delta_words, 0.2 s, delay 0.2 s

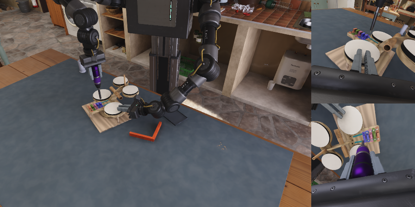R -300 577 954, 0 100 0, -82 0 -58, 35. L -184 733 888, -92 22 33, 34 0 94, 8. Camera 823, 0 62 78, 100 0 0

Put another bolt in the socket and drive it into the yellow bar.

R left 13 down 7 away 8 tipaway 0 close 10 L right 1 down 2 tipaway 0 open 1
